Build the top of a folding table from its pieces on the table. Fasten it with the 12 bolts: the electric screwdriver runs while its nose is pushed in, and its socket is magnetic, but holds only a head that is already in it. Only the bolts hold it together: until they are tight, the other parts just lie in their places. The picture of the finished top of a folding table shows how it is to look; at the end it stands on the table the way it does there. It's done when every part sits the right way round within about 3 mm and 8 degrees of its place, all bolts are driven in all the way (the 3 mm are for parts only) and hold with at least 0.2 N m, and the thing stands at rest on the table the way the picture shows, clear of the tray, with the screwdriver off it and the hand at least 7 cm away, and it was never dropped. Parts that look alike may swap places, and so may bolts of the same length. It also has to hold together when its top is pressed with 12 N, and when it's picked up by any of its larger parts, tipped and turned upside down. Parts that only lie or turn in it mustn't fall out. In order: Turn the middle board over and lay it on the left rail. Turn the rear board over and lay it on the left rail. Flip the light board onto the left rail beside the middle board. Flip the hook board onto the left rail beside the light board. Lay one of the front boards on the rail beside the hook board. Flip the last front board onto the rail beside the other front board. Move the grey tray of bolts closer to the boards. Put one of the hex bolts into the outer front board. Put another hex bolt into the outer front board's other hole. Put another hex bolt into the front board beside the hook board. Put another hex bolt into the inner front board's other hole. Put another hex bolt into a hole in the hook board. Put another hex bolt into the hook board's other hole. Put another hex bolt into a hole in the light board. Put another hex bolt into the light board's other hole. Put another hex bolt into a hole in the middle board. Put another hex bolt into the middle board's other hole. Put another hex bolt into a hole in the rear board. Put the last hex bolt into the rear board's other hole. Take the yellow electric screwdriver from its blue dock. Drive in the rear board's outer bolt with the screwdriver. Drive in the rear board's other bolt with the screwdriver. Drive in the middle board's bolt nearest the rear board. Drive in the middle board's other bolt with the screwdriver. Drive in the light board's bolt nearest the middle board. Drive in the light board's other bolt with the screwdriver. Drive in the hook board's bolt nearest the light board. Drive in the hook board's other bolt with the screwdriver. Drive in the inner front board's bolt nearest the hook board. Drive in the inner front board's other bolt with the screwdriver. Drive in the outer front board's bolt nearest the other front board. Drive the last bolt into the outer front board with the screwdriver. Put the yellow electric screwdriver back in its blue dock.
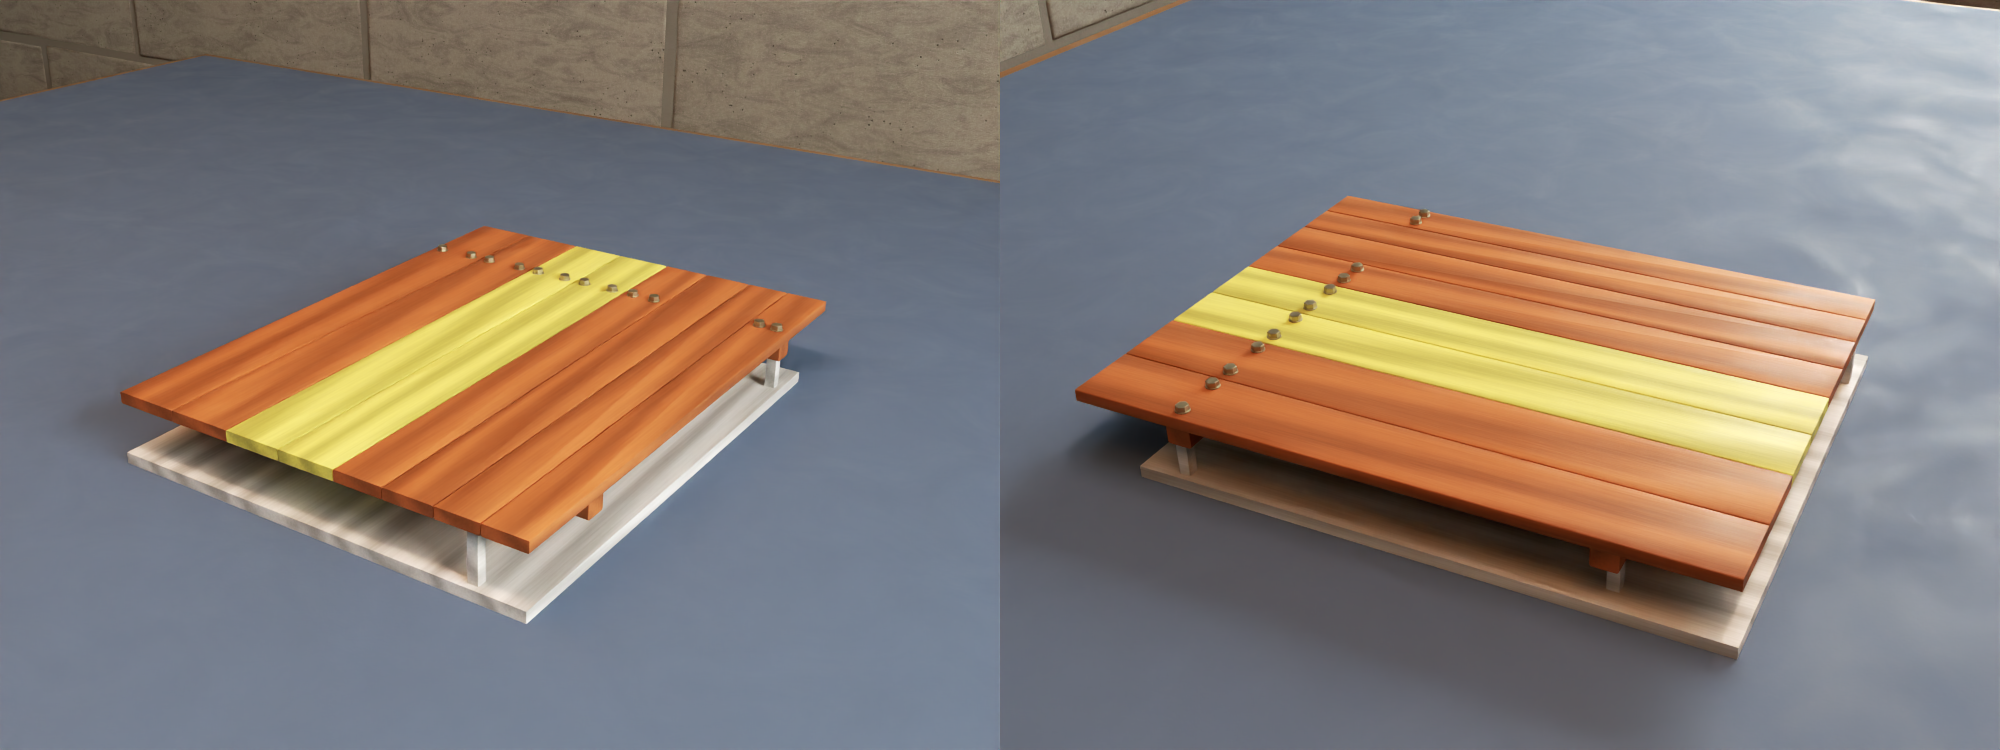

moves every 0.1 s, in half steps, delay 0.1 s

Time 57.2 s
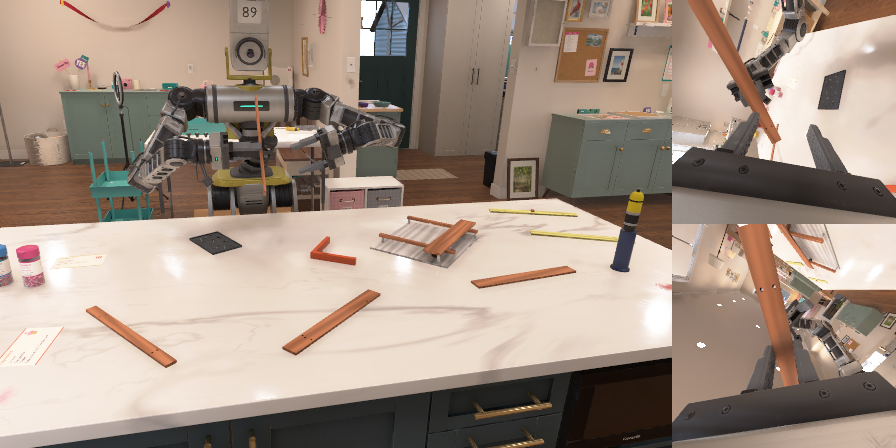C521 R450574576598500522485571569026e354604614 L471581583406528480521592532067e547575662

L464480478543492539500e484516479
L466480483539494535500
L473482484531496529500
L481488490520498520500
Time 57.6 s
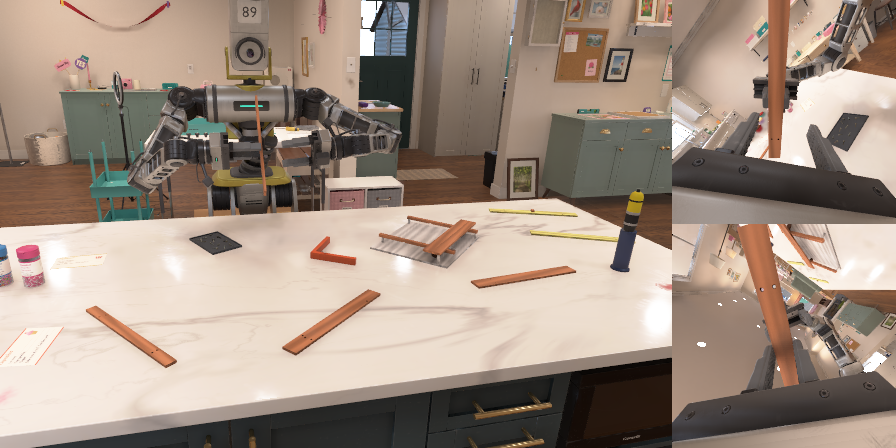C521 R450574576598500522485571569026e354604614 L463576579403507479493579561067e544579657

L490494495512500511500
L496498498
L497500500501500501500
L500500500
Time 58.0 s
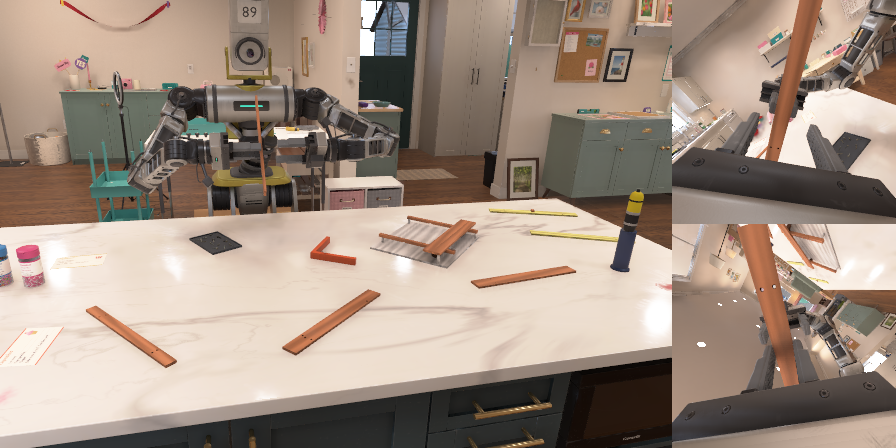C521 R450574576598500522485571569026e354604614 L460575578402500479485571569067e542581656

hold
hold
L500500500
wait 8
L494500500500500500466
L486498496
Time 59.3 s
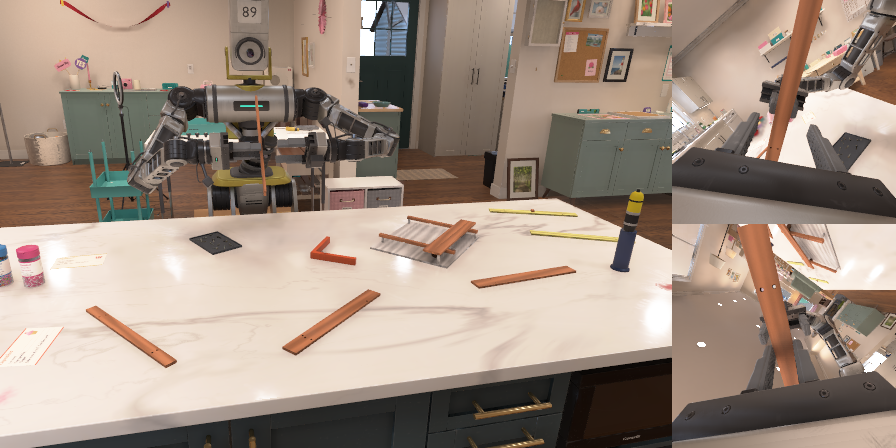C521 R450574576598500522485571569026e354604614 L460575578402500478485571569062e542581656

L473496494
L463496495
L462498494
L469498493
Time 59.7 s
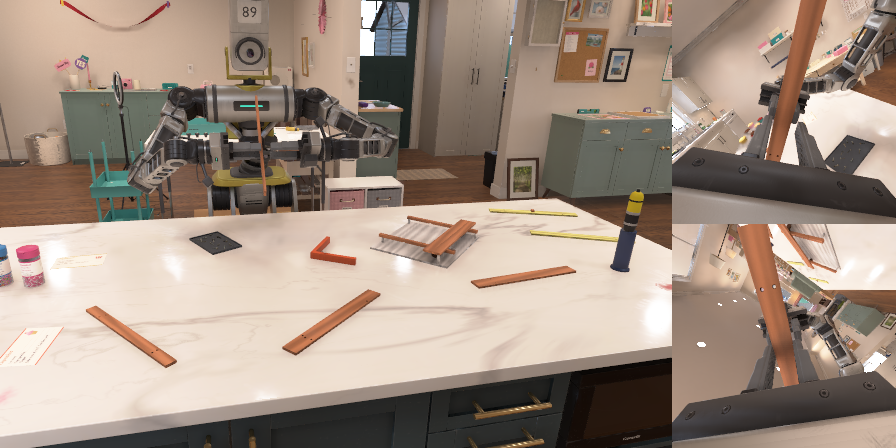C521 R450574576598500522485571569026e354604614 L455574577402500479485571569033e541581653

L481500493
L486500496
L492500500
hold
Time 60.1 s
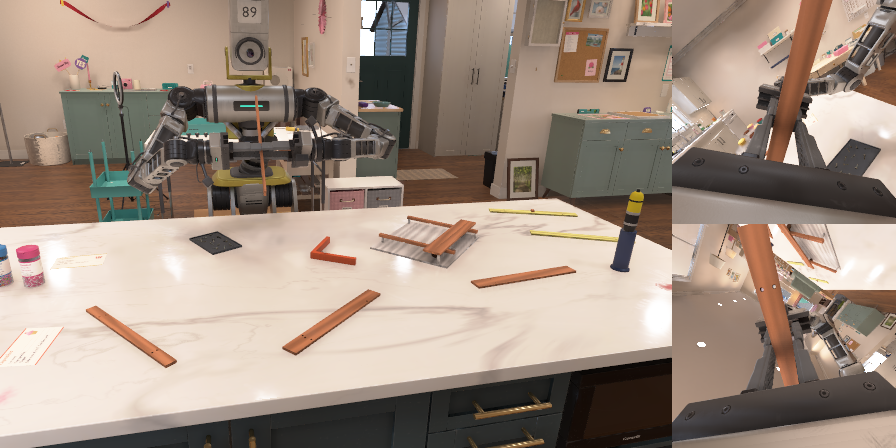C521 R450574576598500522485571569026e354604614 L450574575402500479485571569033e539581650

hold
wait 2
L497500500500500500495
hold
hold
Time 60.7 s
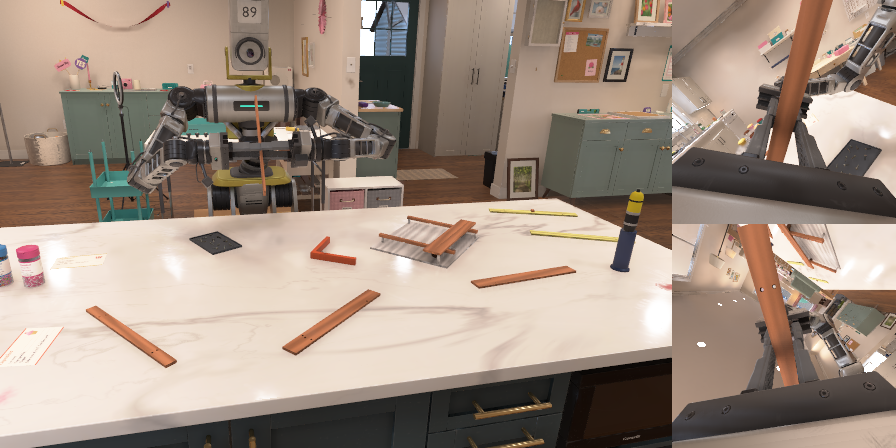C521 R450574576598500522485571569026e354604614 L450574575402500478485571569030e539581650

hold
L499500501500500500496
hold
L499500501500500500490
